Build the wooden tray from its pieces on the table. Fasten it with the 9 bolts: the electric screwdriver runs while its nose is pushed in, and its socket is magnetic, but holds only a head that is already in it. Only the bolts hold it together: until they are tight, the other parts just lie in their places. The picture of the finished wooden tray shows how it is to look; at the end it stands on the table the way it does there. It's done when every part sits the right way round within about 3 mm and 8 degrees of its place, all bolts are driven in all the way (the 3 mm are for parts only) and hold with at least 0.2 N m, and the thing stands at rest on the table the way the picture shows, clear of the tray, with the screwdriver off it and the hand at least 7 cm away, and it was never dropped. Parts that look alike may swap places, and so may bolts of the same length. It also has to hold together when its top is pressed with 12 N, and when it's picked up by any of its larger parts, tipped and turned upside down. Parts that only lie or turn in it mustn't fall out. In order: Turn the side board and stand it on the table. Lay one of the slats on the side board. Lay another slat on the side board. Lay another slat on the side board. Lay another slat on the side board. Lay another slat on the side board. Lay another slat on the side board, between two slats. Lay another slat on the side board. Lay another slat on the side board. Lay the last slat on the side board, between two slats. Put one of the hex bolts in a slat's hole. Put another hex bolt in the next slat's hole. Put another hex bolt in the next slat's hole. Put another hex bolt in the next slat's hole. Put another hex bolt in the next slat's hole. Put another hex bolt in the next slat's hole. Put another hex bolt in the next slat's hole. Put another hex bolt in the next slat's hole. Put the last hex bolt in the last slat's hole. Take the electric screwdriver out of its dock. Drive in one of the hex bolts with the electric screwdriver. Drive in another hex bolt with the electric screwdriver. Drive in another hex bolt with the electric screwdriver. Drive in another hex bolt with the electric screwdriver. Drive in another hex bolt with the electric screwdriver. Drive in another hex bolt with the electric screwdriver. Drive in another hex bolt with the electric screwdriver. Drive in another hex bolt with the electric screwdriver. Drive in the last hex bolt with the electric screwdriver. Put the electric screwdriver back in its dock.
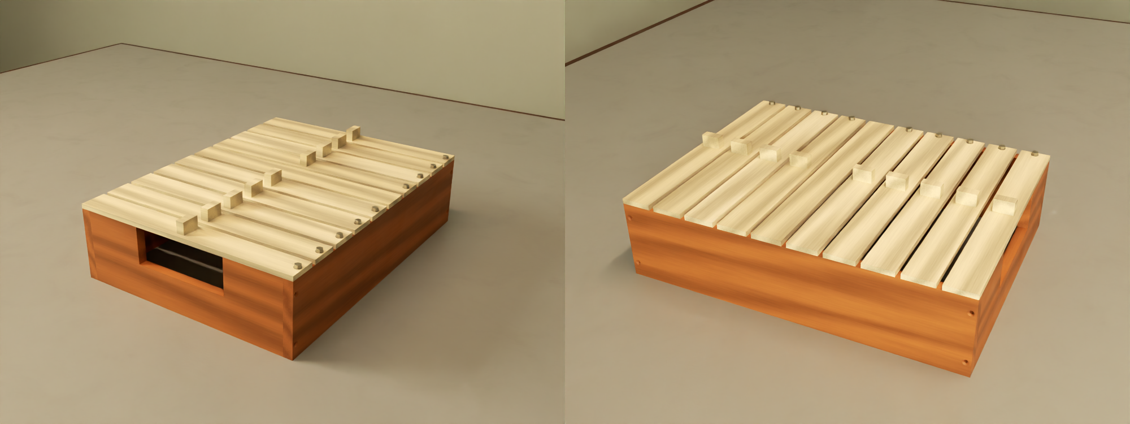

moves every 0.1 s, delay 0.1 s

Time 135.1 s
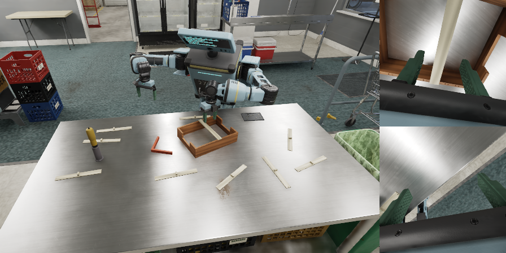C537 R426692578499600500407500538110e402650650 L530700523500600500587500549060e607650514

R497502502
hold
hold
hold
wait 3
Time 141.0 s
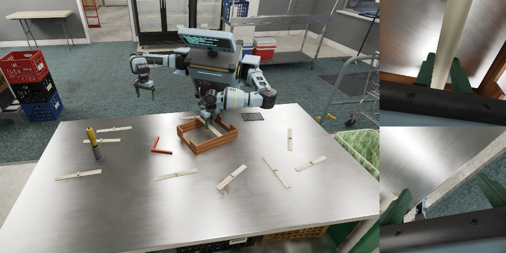C537 R425692579499600500407499538110e402649651 L530713524501600500582499557027e605656514

L489496505500483500500
L490498505500485500500
L490499505500485500500
L490499505500484500500
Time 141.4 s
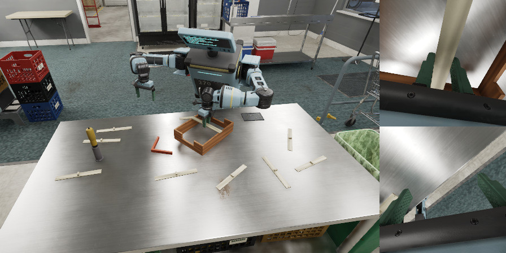C537 R425692579499600500407499538110e402649651 L525711526500600501563499577027e600656514

L490499505500484500500
L490499505500485501500
L490499505499485501500
L490498505499484500500e489497501
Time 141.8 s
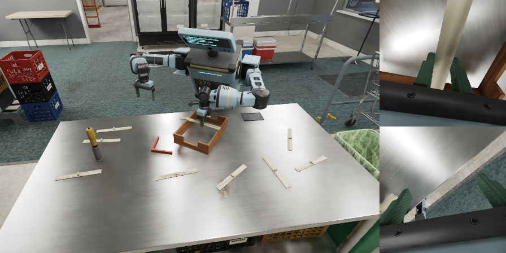C537 R425692579499600500407499538110e402649651 L520711528500600501542499591027e596657514

L490498505500484500500
L490498505500484500500
L490499505500484500500
L490499504500485500500
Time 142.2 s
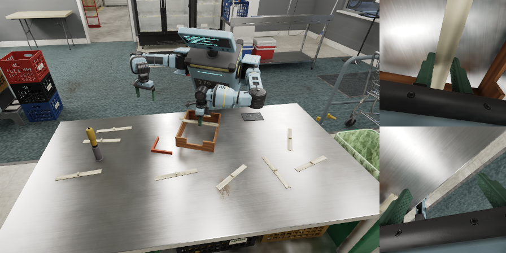C537 R425693579499600500407499538110e402649651 L516711530500600500517500599027e591656515

L490500505500485500500
L491500504500485500500
L491501504500486500500
L494506502499491500500
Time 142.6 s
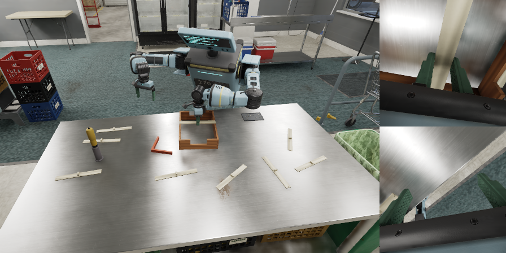C537 R425692579499600500407499538110e402649651 L512712532500600501493499600027e586657516

L498512501499497500500
L500511500500499500500
L500506500
L500502500
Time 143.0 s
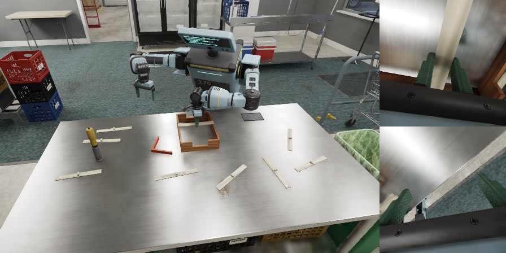C537 R425692579499600500407499538110e402649651 L511716533500600500486500599027e586660516

hold
hold
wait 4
L500500500
L500502501500499500500
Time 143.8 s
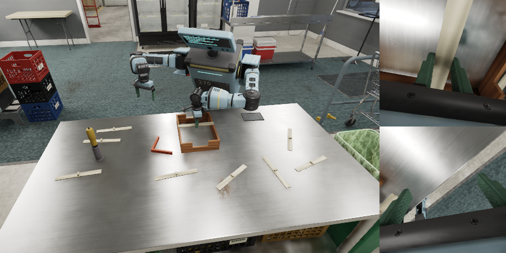C537 R425692579499600500407499538110e402649651 L511717533500600500487500599027e586660516

L500503501
L500502500
L500502500
L500503500
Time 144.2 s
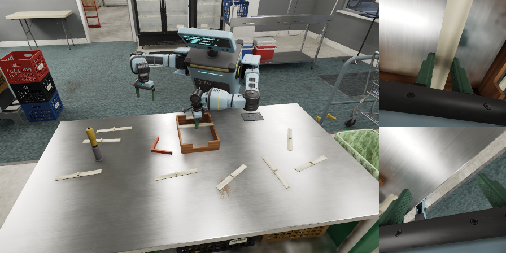C537 R425692579499600500407499538110e402649651 L511718533500600500486500599027e586661516

L500499500500500500500
hold
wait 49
R498500499500502500500 L500500500500500500517
R495501498500506500500
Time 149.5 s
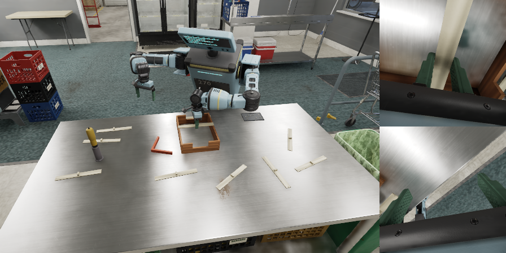C537 R425692579499600500408499538110e402649651 L511718533500600500486500599027e586661516

R491503495500513500491 L500498500
R485505490500521500500 L500493500
R479506486500529500485 L500485501
R475507484500535500500 L501474501
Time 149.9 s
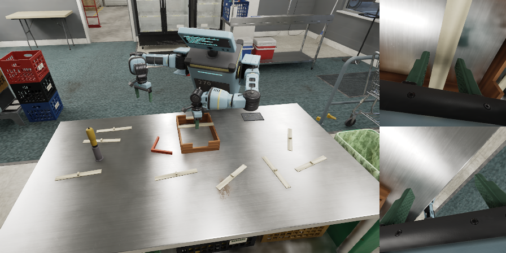C537 R420694575499600500420499560094e402649649 L511716533500600500486500599044e586659516

R472507483500538500491 L506466499
R471507483500539500500 L515465496
R471507483500540501491e500498487 L527472492
R472506483500540501500 L538484489
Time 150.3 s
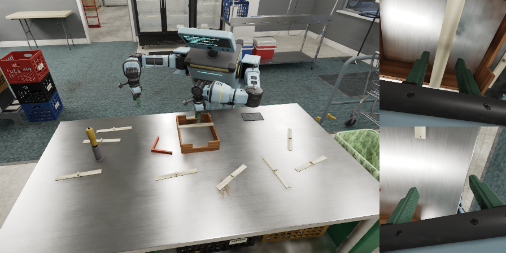C537 R408697568500600501467500594077e402650644 L515702532499600500486500599044e592652515

R472506482499539501491 L545492488
R471508483500538501500 L546496487
R470507482500539500492 L545496487
R471507481499539500500 L545496488
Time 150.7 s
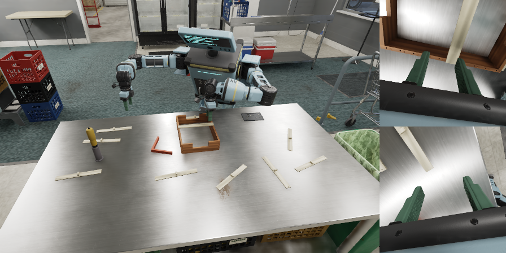C537 R395700561499600501526499596059e402651636 L535698526499600500486500599044e613652515

R472507481499539501491e503499478 L546496488
R472507482500539501500 L546496487e546496513
R471507483500539501491 L545495487
R471508483500539501500 L544495487
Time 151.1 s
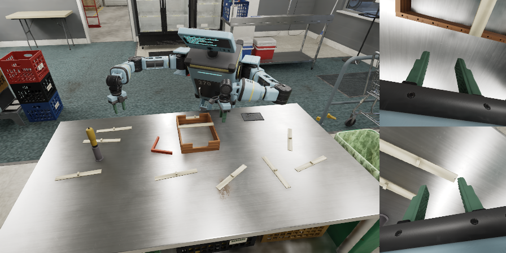C537 R382703553500600501577500564042e404651625 L555696520499600500486500599044e634651521

R475513485500535501496 L545497488
R481521489499527501500 L546496488
R487523493499517501500 L546495488
R494519497500507500500 L546495488
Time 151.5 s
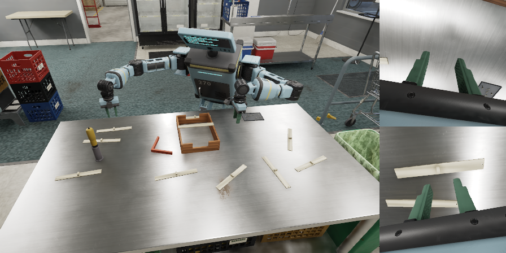C537 R372711547499600501598501522036e407654615 L575694515499600500486500599044e652651531

R499511499 L543496488e530497526
R500505500 L538497489
L530497492
L520498495
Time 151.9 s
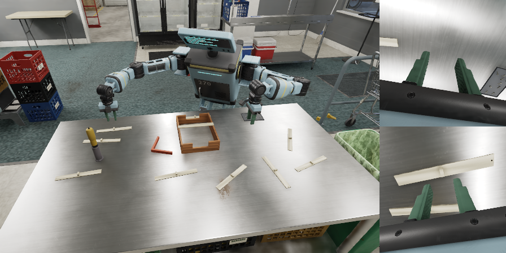C537 R371715547499600501598501519036e408656614 L593693510499600500486500599044e664651542

L511499497
L504499499
hold
L500500500
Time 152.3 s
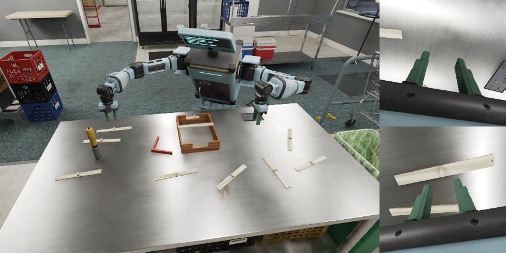C537 R371715547499600501598501519036e408656614 L597692509500600500486500599044e665651543

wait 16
R500500500500501500497
R500504500500501500507
R500509500500500500490
R499517500
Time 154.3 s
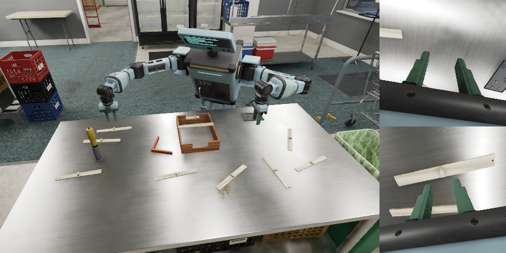C537 R371717547499600500598501518026e408656614 L597692509500600500486500599044e665651543

R499524500500500500496
R499529500
R499530501
R499523501
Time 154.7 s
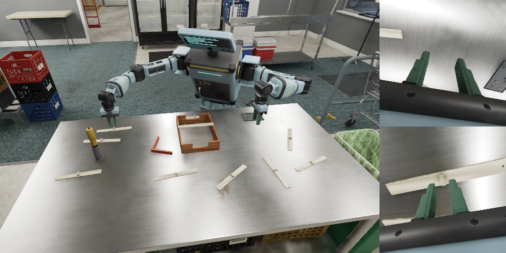C537 R371729547499600501598500518022e409662612 L597692509500600500486500599044e665651543

R499514500
R500508500
R501504500
hold
